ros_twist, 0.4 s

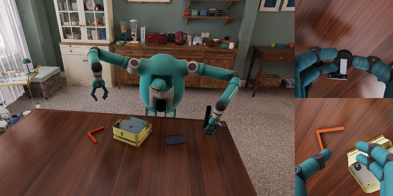R 331 -440 272, 0 0 -100, -64 77 0, 40, tips 0 -29 145, 12 28 146, -12 27 147. L 381 361 51, 4 -19 -98, 58 -79 18, 18, tips 0 20 129, 12 -17 130, -12 -15 130. Base. Camera 1553 15 922, -89 -8 -46, -9 100 1

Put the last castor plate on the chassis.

right_twist: {linear: {x: 0.000, y: 0.000, z: 0.000}, angular: {x: 0.00, y: 0.00, z: 0.00}}
right_gripper: {position: 0.039}
right_thumb: {thumb_x: 0.000, thumb_y: 0.000, thumb_z: 0.000}
right_index: {index_x: 0.000, index_y: 0.000, index_z: 0.000}
right_middle: {middle_x: 0.000, middle_y: 0.000, middle_z: 0.000}
left_twist: {linear: {x: 0.005, y: -0.002, z: 0.022}, angular: {x: -0.18, y: -0.93, z: -0.69}}
left_gripper: {position: 0.004}
left_thumb: {thumb_x: 0.000, thumb_y: 0.000, thumb_z: 0.000}
left_index: {index_x: 0.000, index_y: 0.000, index_z: 0.000}
left_middle: {middle_x: 0.000, middle_y: 0.000, middle_z: 0.000}
cmd_vel: {linear: {x: 0.000, y: 0.000}, angular: {z: 0.000}}
